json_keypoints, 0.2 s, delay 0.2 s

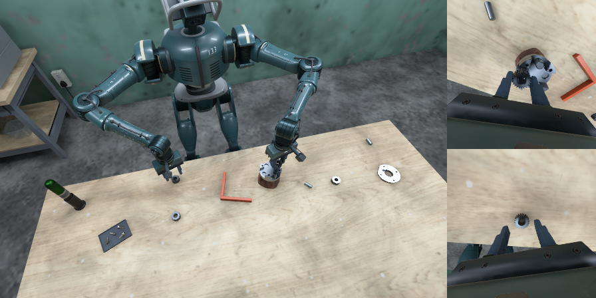R 452 -204 58, 0 0 -100, 31 -95 0, 52. L 532 234 113, -1 0 -100, 22 -97 0, 36. Base. Camera 1000 -50 907, -59 8 -80, 21 98 -5
{"right": {"points": [451.7, -204.6, 177.5, 440.9, -170.0, 57.6, 462.9, -238.5, 57.4]}, "left": {"points": [534.1, 233.9, 232.6, 538.7, 206.5, 112.5, 526.2, 260.9, 112.6]}, "base": [0.0, 0.0, 0.000]}

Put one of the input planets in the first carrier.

{"right": {"points": [451.5, -204.5, 177.9, 440.8, -169.9, 58.0, 462.8, -238.5, 57.8]}, "left": {"points": [533.9, 234.0, 222.7, 534.8, 223.3, 102.7, 530.0, 244.2, 102.7]}}
